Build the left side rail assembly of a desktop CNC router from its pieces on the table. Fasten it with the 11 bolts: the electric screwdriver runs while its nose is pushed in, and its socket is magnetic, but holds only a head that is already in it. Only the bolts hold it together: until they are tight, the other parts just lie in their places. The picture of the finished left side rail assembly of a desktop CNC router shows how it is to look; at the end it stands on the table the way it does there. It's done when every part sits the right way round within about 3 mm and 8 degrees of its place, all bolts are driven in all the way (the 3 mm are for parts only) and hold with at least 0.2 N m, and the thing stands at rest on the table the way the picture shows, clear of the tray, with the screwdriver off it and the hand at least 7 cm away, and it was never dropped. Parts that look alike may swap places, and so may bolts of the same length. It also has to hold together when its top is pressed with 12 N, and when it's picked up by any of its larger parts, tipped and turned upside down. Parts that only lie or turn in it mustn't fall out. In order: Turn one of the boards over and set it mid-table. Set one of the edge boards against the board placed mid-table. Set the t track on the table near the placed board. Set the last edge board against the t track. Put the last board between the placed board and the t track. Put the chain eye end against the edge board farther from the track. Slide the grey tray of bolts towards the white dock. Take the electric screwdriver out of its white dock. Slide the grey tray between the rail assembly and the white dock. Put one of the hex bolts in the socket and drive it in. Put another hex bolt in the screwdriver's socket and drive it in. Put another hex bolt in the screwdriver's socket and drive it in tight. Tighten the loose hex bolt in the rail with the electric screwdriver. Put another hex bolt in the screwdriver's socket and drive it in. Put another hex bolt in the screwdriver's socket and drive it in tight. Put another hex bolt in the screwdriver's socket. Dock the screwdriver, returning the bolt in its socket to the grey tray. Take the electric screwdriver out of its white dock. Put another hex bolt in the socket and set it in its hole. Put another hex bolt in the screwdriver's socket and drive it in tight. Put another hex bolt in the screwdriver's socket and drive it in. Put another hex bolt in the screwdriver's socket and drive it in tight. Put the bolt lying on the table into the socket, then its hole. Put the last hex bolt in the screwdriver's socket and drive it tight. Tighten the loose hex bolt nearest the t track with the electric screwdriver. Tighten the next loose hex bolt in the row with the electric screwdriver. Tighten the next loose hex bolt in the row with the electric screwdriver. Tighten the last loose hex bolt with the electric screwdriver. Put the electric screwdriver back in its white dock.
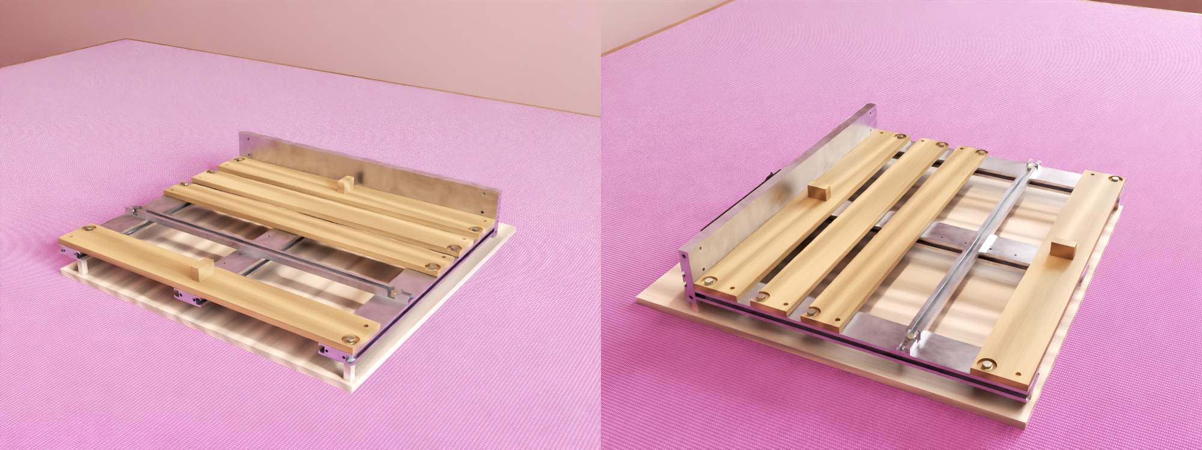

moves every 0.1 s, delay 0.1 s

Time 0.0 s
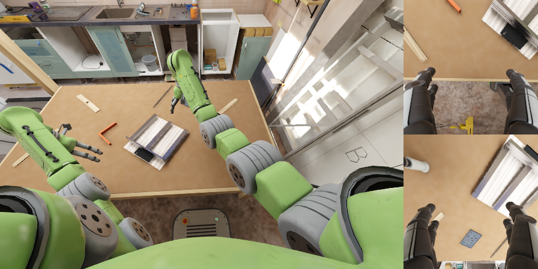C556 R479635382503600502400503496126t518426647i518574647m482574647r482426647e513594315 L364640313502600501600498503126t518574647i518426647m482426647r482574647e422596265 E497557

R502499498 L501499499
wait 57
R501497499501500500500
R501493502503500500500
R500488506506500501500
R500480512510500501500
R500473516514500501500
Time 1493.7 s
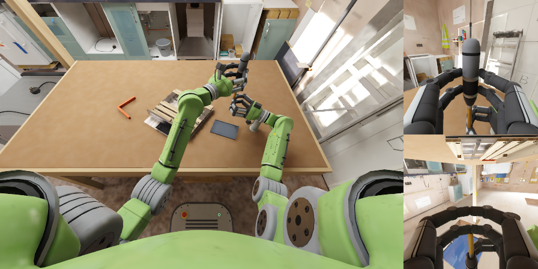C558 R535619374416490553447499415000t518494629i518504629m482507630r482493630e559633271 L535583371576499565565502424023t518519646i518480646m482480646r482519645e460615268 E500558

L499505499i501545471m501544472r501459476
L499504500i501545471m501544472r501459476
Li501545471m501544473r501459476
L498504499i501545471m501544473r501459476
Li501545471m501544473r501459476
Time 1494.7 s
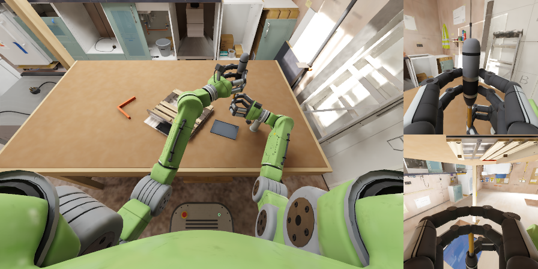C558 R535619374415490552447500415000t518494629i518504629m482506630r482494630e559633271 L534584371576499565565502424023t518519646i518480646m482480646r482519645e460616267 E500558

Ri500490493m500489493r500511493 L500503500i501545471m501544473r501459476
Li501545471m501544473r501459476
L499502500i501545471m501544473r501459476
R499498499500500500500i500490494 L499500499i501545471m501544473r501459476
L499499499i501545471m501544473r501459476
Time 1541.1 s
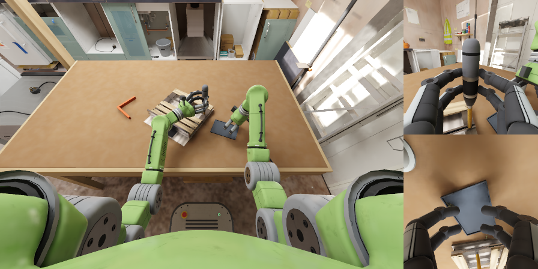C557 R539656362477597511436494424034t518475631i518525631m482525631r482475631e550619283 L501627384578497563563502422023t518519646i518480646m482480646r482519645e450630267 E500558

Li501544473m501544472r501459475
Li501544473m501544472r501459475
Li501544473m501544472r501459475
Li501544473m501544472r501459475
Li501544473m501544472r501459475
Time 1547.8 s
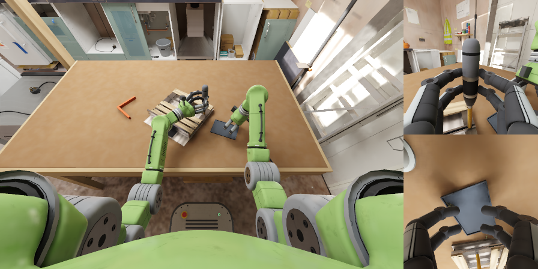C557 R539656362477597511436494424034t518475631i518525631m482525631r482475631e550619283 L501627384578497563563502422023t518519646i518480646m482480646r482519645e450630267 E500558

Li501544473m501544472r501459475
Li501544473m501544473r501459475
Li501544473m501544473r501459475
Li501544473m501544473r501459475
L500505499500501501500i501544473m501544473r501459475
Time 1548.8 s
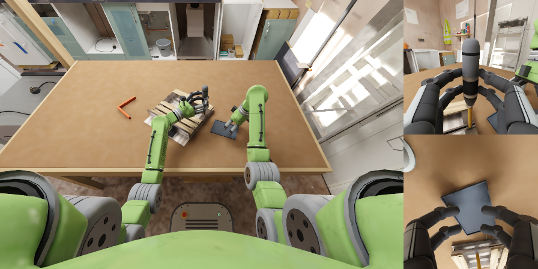C557 R539656362477597511436494424034t518475631i518525631m482525631r482475631e550619283 L501627384578497562562502422023t518519646i518480646m482480646r482519645e450630267 E500558

Li501544473m501544473r501459475
Li501544473m501544473r501459475
Li501544473m501544473r501459475
Li501544473m501544473r501459475
Li501544473m501544473r501459475
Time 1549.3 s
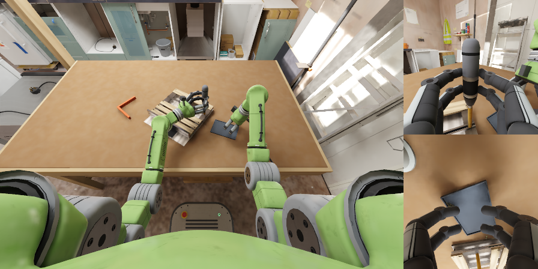C557 R539656362477597511436494424034t518475631i518525631m482525631r482475631e550619283 L501627384578497562562502422023t518519646i518480646m482480646r482519645e450630267 E500558

Li501544473m501544473r501459475
Li501544473m501544473r501459475
Li501544473m501544473r501459475
Li501544473m501544473r501459475
Li501544473m501544473r501459475
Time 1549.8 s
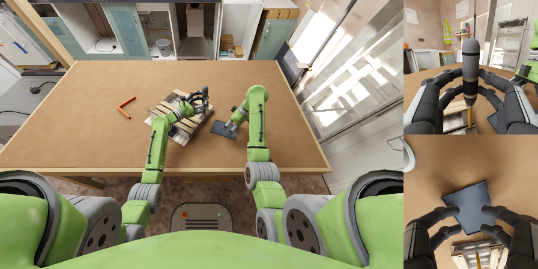C557 R539656362477597511436494424034t518475631i518525631m482525631r482475631e550619283 L501627384578497562562502422023t518519646i518480646m482480646r482519645e450630267 E500558

Li501544473m501544473r501459475
Li501544473m501544473r501459475
Li501544473m501544473r501459475
Li501544473m501544473r501459475
Li501544473m501544473r501459475
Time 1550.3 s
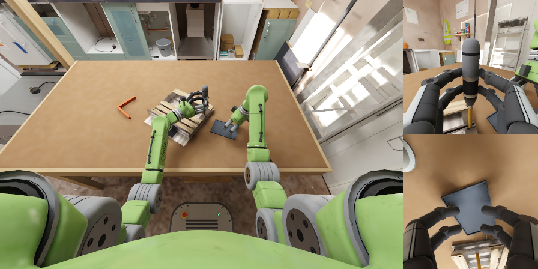C558 R539656362477597511436494424034t518475631i518525631m482525631r482475631e550619283 L501627383578497562562502422023t518519646i518480646m482480646r482519645e450630267 E500558

Li501544473m501544473r501459475
Li501544473m501544473r501459475
Li501544473m501544473r501459475
Li501544473m501544473r501459475
Li501544473m501544473r501459475
Li501544473m501544473r501459475
Li501544473m501544473r501459475
Li501544473m501544473r501459475
Li501544473m501544473r501459475
Li501544473m501544473r501459475
Li501544473m501544473r501459475
Li501544473m501544473r501459475
Li501544473m501544473r501459475
Li501544473m501544473r501459475
Li501544473m501544473r501459475
Li501544473m501544473r501459475
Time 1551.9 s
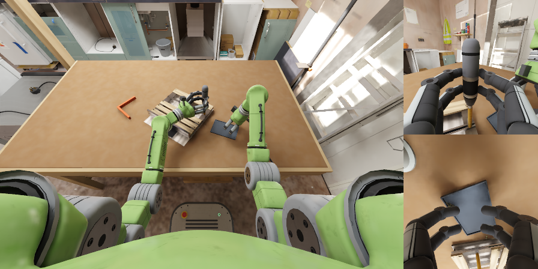C558 R539656362477597511436494424034t518475631i518525631m482525631r482475631e550619283 L501627383578497562562502422023t518519646i518480646m482480646r482519645e450630267 E500558

Li501544473m501544473r501459475
Li501544473m501544473r501459475
Li501544473m501544473r501459475
Li501544473m501544473r501459475
Li501544473m501544473r501459475
Li501544473m501544473r501459475
Li501544473m501544473r501459475
Li501544473m501544473r501459475
Li501544473m501544473r501459475
Li501544473m501544473r501459475
Li501544473m501544473r501459475
Li501544473m501544473r501459475
Li501544473m501544473r501459475
Li501544473m501544473r501459475
Li501544473m501544473r501459475
Li501544473m501544473r501459475
Li501544473m501544473r502459475
Li501544473m501544473r502459475
Li501544473m501544473r502459475
Li502544473m501544473r502459475
Li502544473m501544473r502459475
Li502544473m502544472r502459475
Li502544473m502544472r502459475
Li502544473m502544473r502459475
Li502544473m502544473r502459475
Li502544473m502544473r502459475
Li502544473m502544473r502459475
Li502544473m502544472r502459475
Li502544473m502544472r502459475
Li502544473m502544473r502459475
Li502544473m502544473r502459475
Li502544473m502544473r502459475
Li502544473m502544473r502459475
Li502544473m502544472r502459475
Li502544473m502544472r502459475
Li502544473m502544473r502459475
Li502544473m502544473r502459475
Li502544473m502544473r502459475
Li502544473m502544473r502459475
Li502544473m502544472r502459475
Li502544473m502544472r502459475
Lt499469483i502544473m502544473r502459475
Li502544473m502544473r502459475
Li502544473m502544473r502459475
Li502544473m502544472r502459475
Li502544473m502544472r502459475
Li502544473m502544472r502459475
Li502544474m502544473r502459476
Li502544474m502544473r502459476
Li502544473m502544472r502459475
Li502544473m502544473r502459476
Li501544473m501544473r502459476
Li501544473m501544472r501459475
Li501544473m501544472r501459475
Li501544473m501544472r501459475
Li501544473m501544473r501459476
Li501544473m501544473r501459476
Li501544473m501544472r501459475
Li501544473m501544472r501459475
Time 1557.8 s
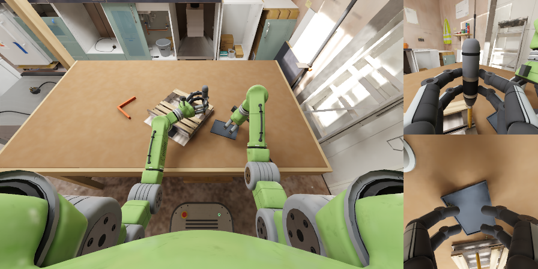C557 R539656362477597511436494424034t518475631i518525631m482525631r482475631e550619283 L501627383578497562562502422023t518519646i518480646m482480646r482519645e450630267 E500558

Li501544473m501544473r501459476
Li501544473m501544473r501459476
Li501544473m501544473r501459476
Li501544473m501544472r501459475
Li501544473m501544472r501459475
Li501544473m501544473r501459476
Li501544473m501544473r501459476
Li501544473m501544473r501459476
Li501544473m501544473r501459476
Li501544473m501544473r501459476
Li501544473m501544473r501459476
Li501544473m501544473r501459476
Li501544473m501544473r501459476
Li501544473m501544473r501459476
Li501544473m501544473r501459476
Lt500469484i501544473m501544473r501459476
Li501544473m501544473r501459476
Li501544473m501544473r501459476
Li501544473m501544473r501459476
Li501544473m501544473r501459476
Li501544473m501544473r501459476
Li501544473m501544473r501459475
Li501544473m501544473r501459476
Li501544473m501544473r501459476
Li501544473m501544473r501459476
Li501544473m501544473r501459476
Li501544473m501544473r501459476
Li501544473m501544473
Li501544473m501544473
Li501544473m501544473
Li501544473m501544473
L500502499i501544473m501544473
L500498499i501544473m501544473
L499493498i501544473m501544473
L499487498i501544473r501459475
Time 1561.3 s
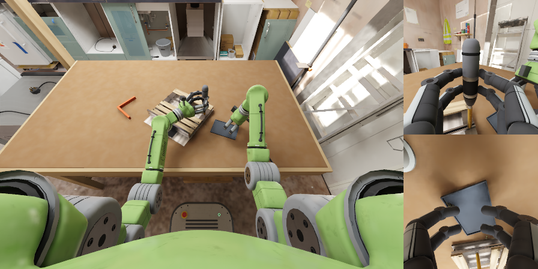C558 R539656362477597511436494424034t518475631i518525631m482525631r482475631e550619283 L501627383578498562562502422023t518519646i518480646m482480646r482519645e450630267 E500558

L499480498i501544473r501459475
L500484498i501544473
L500489498i501544473
L501494499i501544473
hold
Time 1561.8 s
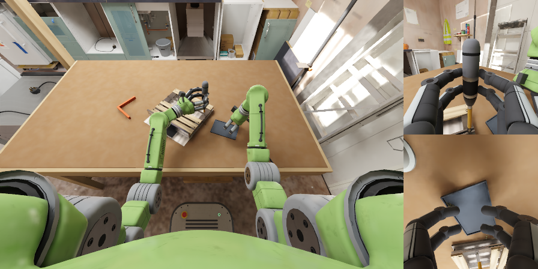C558 R539656362477597511436494424034t518475631i518525631m482525631r482475631e550619283 L501621383578498562562502422023t518519646i518480646m482480646r482519645e450629267 E500558

hold
hold
hold
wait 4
R500499501500504500500
R501499505500510499500
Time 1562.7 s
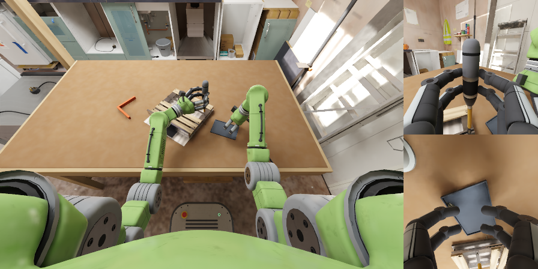C558 R539656362477597511436494424034t518475631i518525631m482525631r482475631e550619282 L501620383578498562562502422023t518519646i518480646m482480646r482519645e450629267 E500558

R503499510500520499500
R504499515500531500500
R504500515500532500500
R503500511501525500500
R502499506501515500500
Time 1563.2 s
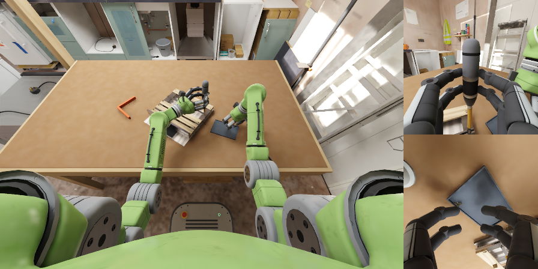C558 R542656368484597518411493455034t518475631i518525631m482525631r482475631e550619284 L501620383578498562562502422023t518519646i518480646m482480646r482519645e450629267 E500558

R501499502501507500500
R500499500
Lt501469483
hold
hold
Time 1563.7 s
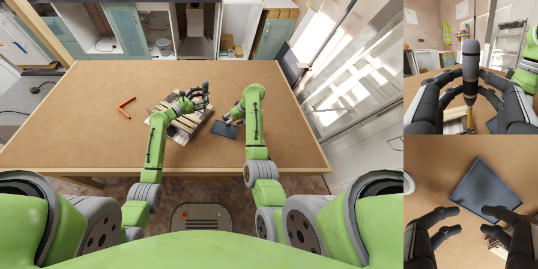C558 R542656370487597521405494469034t518475631i518525631m482525631r482475631e549619284 L501620383578498562562502422023t518519646i518480646m482480646r482519645e450629267 E500558

hold
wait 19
Lt499469484
hold
hold
hold
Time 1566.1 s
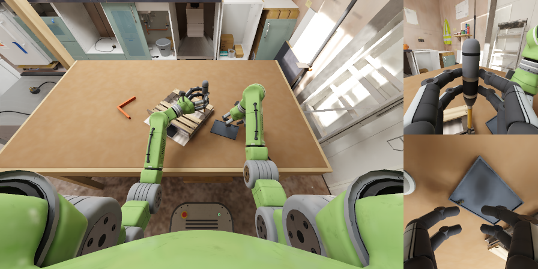C558 R542656370487597521405494469034t518475631i518525631m482525631r482475631e549619284 L501620383578498562562502422023t518519646i518480646m482480646r482519645e450629267 E500558

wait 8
Lt501469484
R500500499
R500504500500501500500
R500507500500503500500
R500511500500503500500
R499513499500503500500
R500510499
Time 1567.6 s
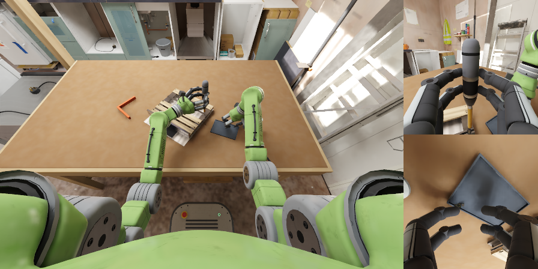C558 R542661371487597521404494472034t518475631i518525631m482525631r482475631e549620284 L501620383578498562562502422023t519519646i518480646m482480646r482519645e450629267 E500558

R501505499
R501501499
hold
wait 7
R498500499
R496500499
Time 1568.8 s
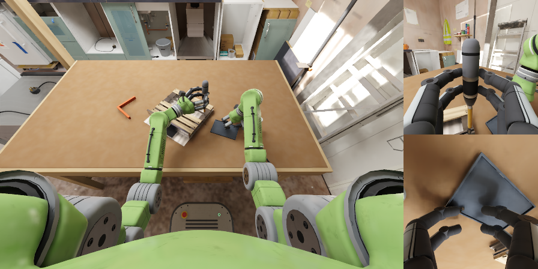C558 R543663371488597521404494473034t518475631i518525631m482525631r482475631e549621283 L501620383578498562562502422023t519519646i518480646m482480646r482519645e450629267 E500558

R495499498
R494498498
R494498498 Li501544473
R495499498 Li501544473m501544473
R495499497 Li501544473m501544473
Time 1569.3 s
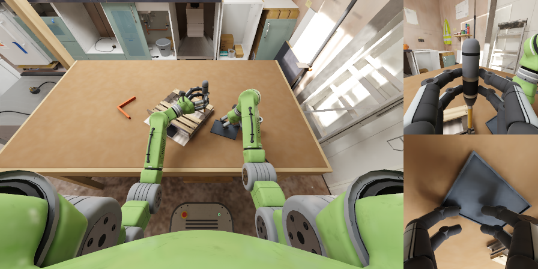C558 R540663370488597521404494473034t518475631i518525631m482525631r482475631e548621283 L501620383578498562562502422023t519519646i518480646m482480646r482519645e450629267 E500558

R495499497 Li501544473m501544473
R495498497 Lt499469484i501544473m501544473
R496498497 Li501544473m501544473
R498494498 Li501544473m501544473r501459476
R501489499 Li501544473m501544473r501459476
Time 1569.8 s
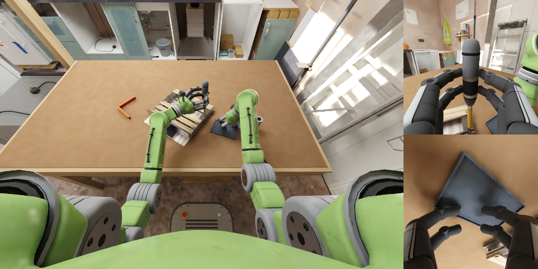C558 R538662369488597521404494473034t518475631i518525631m482525631r482475631e547621282 L501620383578498562562502422023t518519646i518480646m482480646r482519645e450629267 E500558

R503486499 Li501544473m501544473r501459476
R503487499 Li501544473r501459476
R502491499 Li501544473
hold
hold
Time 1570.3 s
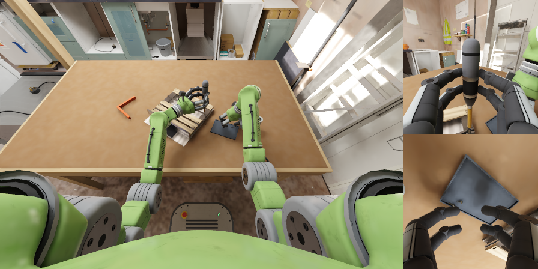C558 R539657369488597521404494473034t518475631i518525631m482525631r482475631e548619283 L501620383578498562562502422023t518519646i518480646m482480646r482519645e450629267 E500558

hold
hold
Lt501469484
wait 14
Li501544473m501544473
Li501544473m501544473
Li501544473m501544473
Li501544473m501544473
Li501544473m501544473
Li501544473m501544473
Li501544473m501544473
Li501544473m501544473
Li501544473m501544473
Li501544473m501544473
Lt499469484i501544473m501544473
Li501544473m501544473
Li501544473m501544473r501459476
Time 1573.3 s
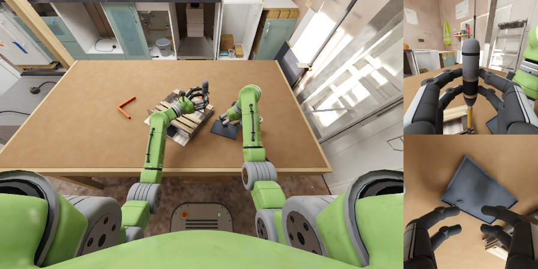C558 R539657369488597521404494473034t518475631i518525631m482525631r482475631e548619283 L501620383578498562562502422023t518519646i518480646m482480646r482519645e450629267 E500558

Lt500469484i501544473m501544473r501459476
Li501544473m501544473r501459476
Li501544473m501544473r501459476
Li501544473m501544473r501459476
Li501544473m501544473
Li501544473m501544473
Li501544473
Li501544473
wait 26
Lt501469484
hold
hold
hold
hold
hold
hold
hold
hold
R500499499501497499500
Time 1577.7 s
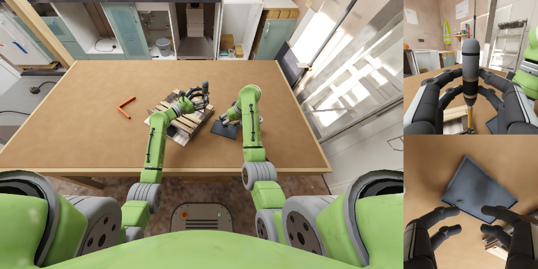C558 R539657369488597521404494473034t518475631i518525631m482525631r482475631e548619283 L501620383578498562562502422023t519519646i518480646m482480646r482519645e450629267 E500558

R501499499501492496500
R503499499502484492500t500501499i500498499m500498499r500502499
R505499500503474488500t500503499i500495498m500495498r500505498
R506500499502466484500i500495498
R507500499501461482500
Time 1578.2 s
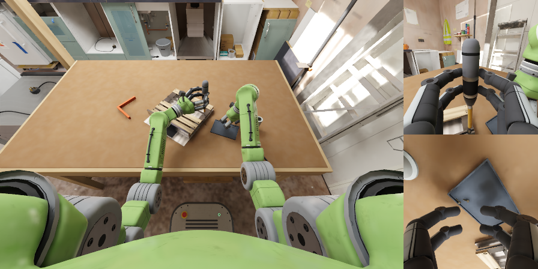C558 R540657369495597522417508445030t518477630i518522630m482522629r482478630e547620283 L501620383578498562562502422023t519519646i518480646m482480646r482519645e450629267 E500558

R508501499500458481500t500500501i500501501m500502501r500498501
R508501499499457481500
R508500499497458481500
R508500498495459480500m500501501r500499501
R508500499493460481500
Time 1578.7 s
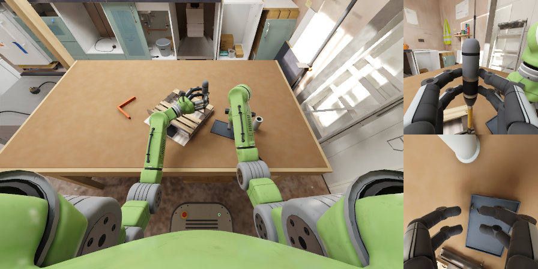C558 R544658369512597522486523404029t518477631i518522630m482523630r482477630e544623284 L501620383578498562562502422023t519519646i518480646m482480646r482519645e450629267 E500558

R508500499492463483500i500501500
R507500499493470486500
R505500499495480490500
R502500499498489494500
hold
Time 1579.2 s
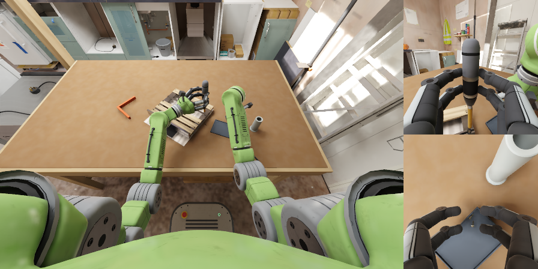C558 R548658369526594520543508410030t518477631i518523630m482523631r482477631e542625285 L501620383578498562562502422023t519519646i518480646m482480646r482519645e450629267 E500558

R500499499500499500500
hold
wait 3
Lt499469484
hold
hold
